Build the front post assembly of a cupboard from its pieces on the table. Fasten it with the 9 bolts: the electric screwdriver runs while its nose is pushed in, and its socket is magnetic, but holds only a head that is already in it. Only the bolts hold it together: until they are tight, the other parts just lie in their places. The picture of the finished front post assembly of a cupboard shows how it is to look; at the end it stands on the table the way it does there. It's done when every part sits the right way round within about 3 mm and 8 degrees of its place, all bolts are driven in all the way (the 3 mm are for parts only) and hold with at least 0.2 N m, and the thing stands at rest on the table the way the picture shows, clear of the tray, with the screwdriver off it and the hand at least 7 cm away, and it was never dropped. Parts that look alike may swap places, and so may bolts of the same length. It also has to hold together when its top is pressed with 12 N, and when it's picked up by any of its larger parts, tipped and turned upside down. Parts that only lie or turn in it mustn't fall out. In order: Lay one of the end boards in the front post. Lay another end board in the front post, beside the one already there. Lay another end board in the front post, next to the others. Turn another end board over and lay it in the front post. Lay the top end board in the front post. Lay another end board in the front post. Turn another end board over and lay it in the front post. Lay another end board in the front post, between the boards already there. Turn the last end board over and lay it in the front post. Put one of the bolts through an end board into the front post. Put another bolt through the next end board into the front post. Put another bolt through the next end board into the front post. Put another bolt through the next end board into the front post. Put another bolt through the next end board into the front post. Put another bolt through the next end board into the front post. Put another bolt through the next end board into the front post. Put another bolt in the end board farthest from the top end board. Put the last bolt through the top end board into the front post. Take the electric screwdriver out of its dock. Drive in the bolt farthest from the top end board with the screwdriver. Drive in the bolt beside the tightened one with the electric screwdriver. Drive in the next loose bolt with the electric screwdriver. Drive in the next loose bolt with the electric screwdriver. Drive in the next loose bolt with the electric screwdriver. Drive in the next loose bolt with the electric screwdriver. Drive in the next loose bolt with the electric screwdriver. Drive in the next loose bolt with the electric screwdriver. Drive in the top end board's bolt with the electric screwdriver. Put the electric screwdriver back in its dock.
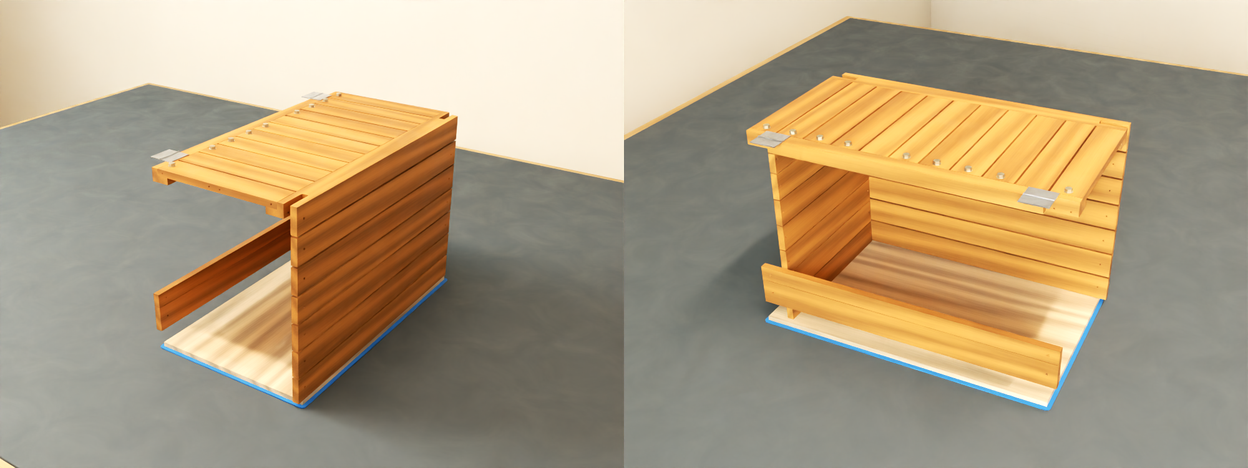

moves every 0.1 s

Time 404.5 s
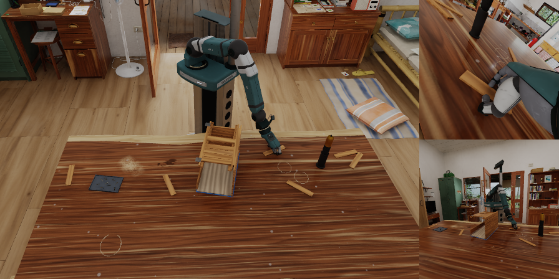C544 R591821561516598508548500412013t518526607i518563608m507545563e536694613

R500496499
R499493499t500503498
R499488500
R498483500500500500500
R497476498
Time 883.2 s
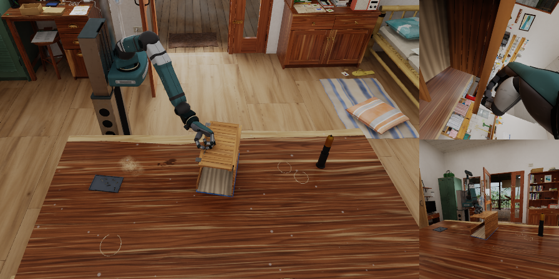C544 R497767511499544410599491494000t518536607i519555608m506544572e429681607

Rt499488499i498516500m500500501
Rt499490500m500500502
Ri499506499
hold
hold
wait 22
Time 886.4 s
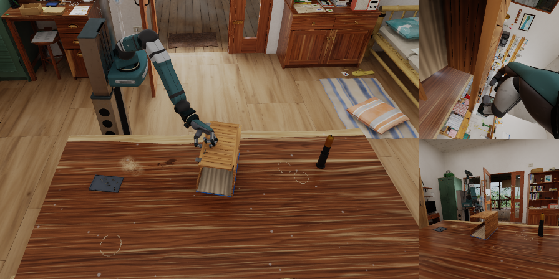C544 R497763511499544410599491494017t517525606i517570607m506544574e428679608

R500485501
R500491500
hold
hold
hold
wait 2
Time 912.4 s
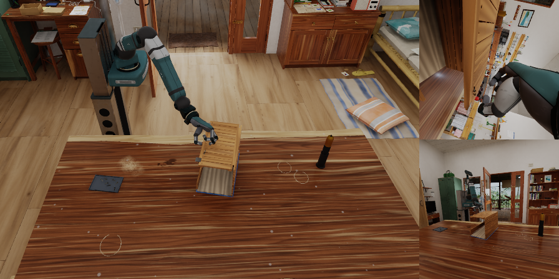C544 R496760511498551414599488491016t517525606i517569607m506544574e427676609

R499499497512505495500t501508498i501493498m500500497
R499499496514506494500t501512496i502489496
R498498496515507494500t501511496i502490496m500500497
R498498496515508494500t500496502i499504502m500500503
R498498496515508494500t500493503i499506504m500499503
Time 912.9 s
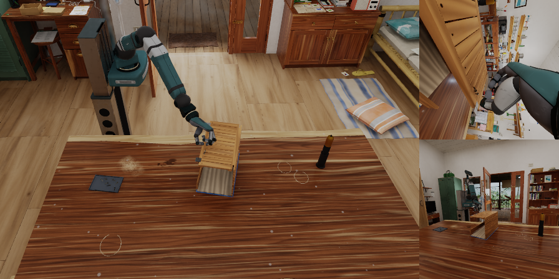C544 R495761509495572431595482474004t518534605i518562606m506543572e426676609

R498499496514508495500m500500503
R499499496514508495500i500500501
R498499496514509495500t500502500i500496499m500500499
R498500496514510495500t500506498i501493497m500500497
R498500496514510495500t501510496i502490495m500500497
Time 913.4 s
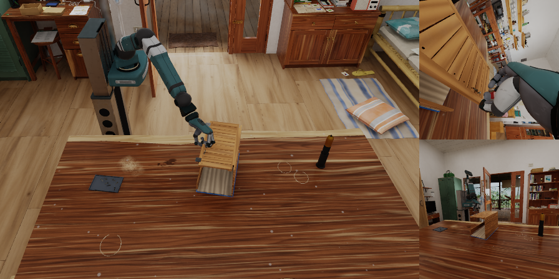C544 R494761508493588453587482454003t518533605i519559606m506543571e425678607

R498500496513510495500i501492497m500500497
R498499496513510495500t500497502i499504503m500500502
R498499496512510495500m500500502
R498499496511510496500t499495503m500500502
R498499497509508497500i499501501m500500502
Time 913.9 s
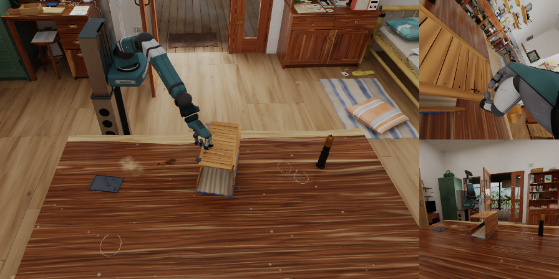C544 R493761507495597474575487435004t518533606i518561608m506543572e425681604

R498500497507506498500
R499500498505504499500i500499500
R499500499502502499500
hold
hold
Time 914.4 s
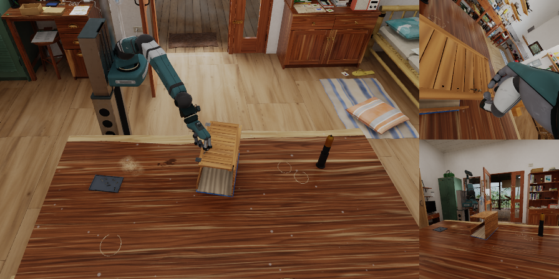C544 R493761506495598480571489431004t518533606i518561608m506543574e425683603

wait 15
R501500501
R504505503
R507510506500499500500
R507512506
R505511504500499500500
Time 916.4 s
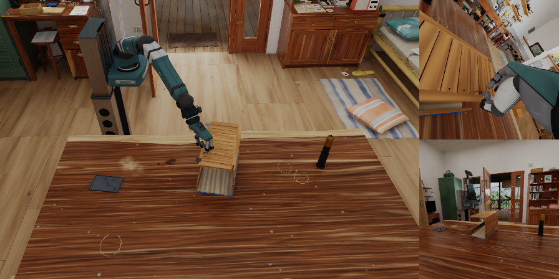C544 R495765508496598480572489431004t518533606i518561608m506543574e426684603

R503509503
R501508502
R500508501
R500508501
hold
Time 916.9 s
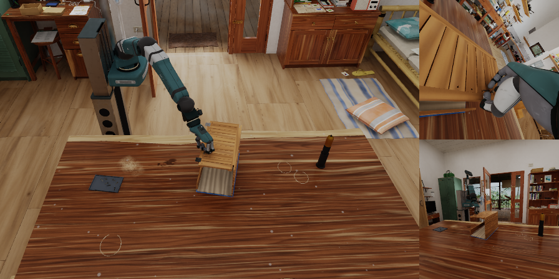C544 R496769509496598480572489432004t518533606i518561608m506543574e427686603

R501502500
hold
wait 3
Rt501501501
hold
hold
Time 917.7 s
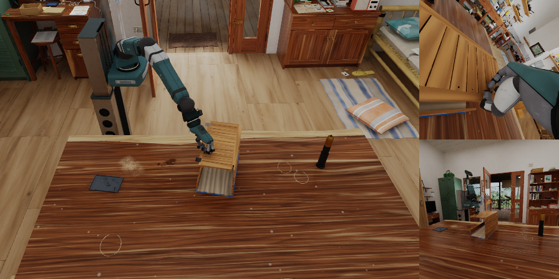C544 R496769509496598480572489432003t518534606i518561608m506543574e427686603

hold
hold
hold
hold
Rt501499501
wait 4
Rt500504500i501495500
R500501500
Ri501495500
R501501500t500502500i500495499
Ri500495499
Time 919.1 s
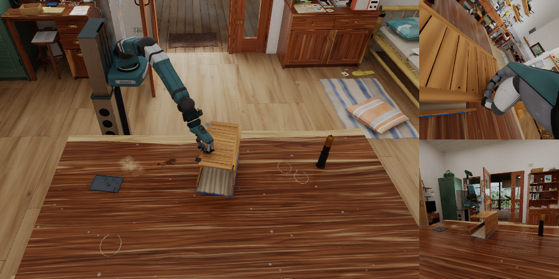C544 R496770509496598480572489432000t517538606i519554608m506543574e427686603

Rt500502500i500496500
Rt500503500
Rt500501500i500500501
Ri500499499
Rm500500499
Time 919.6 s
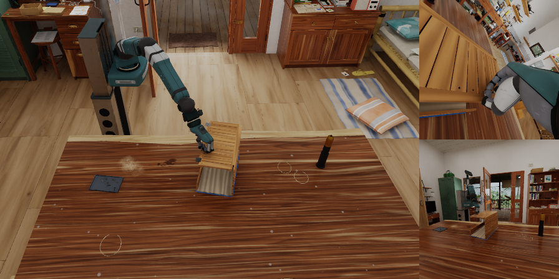C544 R496770509496598480572489432000t517539606i519552608m506543574e428686603

Ri500498499m500500498
hold
hold
hold
hold
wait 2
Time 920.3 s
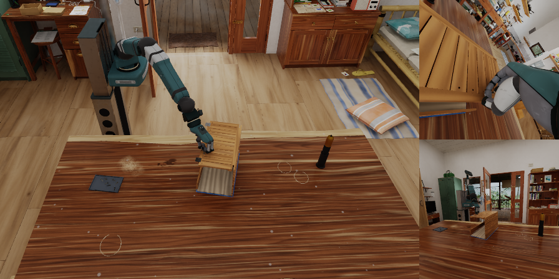C544 R496770509496598480572489432000t517538606i519551608m506543572e428686603

hold
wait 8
R500499500
hold
R500497500
R500497500
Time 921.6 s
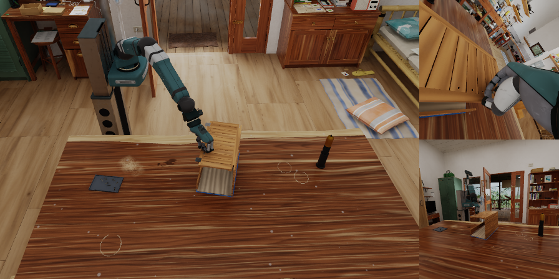C544 R496769509496598480572489432000t517538606i519551608m506543572e427686603

R500496500
R500495500
R500494500
R500493501
R500494501
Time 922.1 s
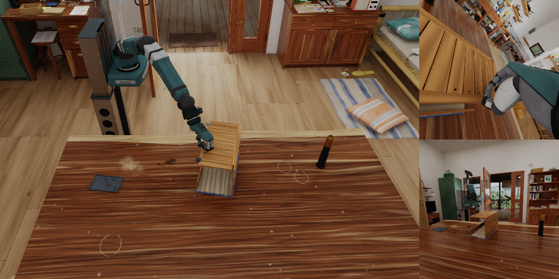C544 R496766509496598480572489432000t517538606i519551608m506543572e427685603

hold
hold
hold
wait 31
R496500501501501500500
R489499502502503499500
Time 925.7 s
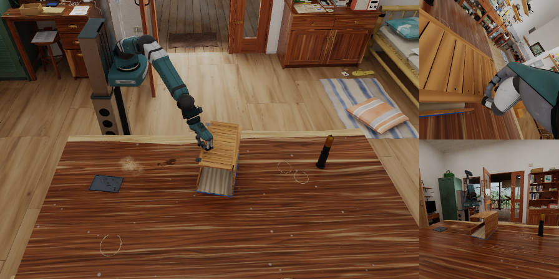C544 R495766509496598481572490431000t517538606i519551608m506543572e427684604

R480499505502505498500
R471499507503507498500
R463501510505509497500
R457503512506511497500
R455508514506512497500
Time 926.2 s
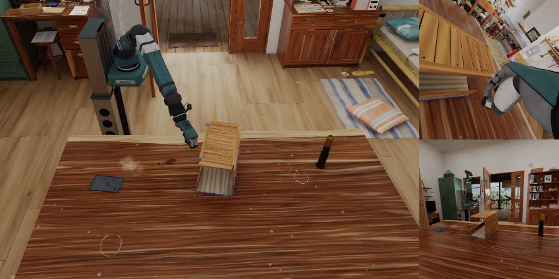C544 R477767515499599489559491420000t517538606i519551608m506543572e419673607

R457515516506512496500
R465526513505510497500
R477536507504507498500
R487545502503504499500
R494549501501502500500
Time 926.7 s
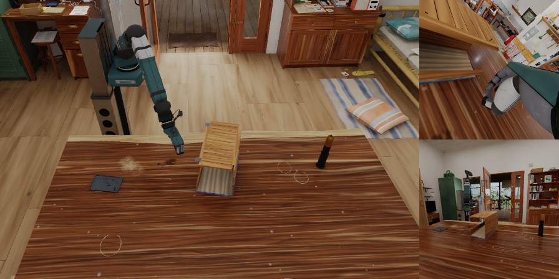C544 R464785521502600495547495412000t517538606i519551608m506543572e415672605

R497549501
R498548500
R499545499
R500540499
R500533500
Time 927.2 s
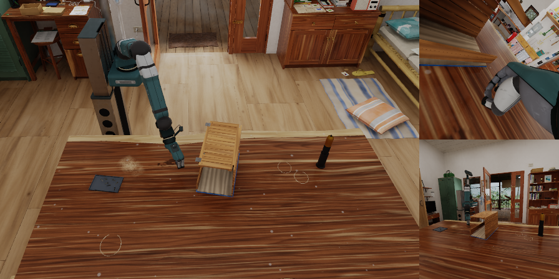C544 R464809521502600496547495412000t517538606i519551608m506543572e419688597

R500525501
R500517500
R500511501
R501508501
R501508501
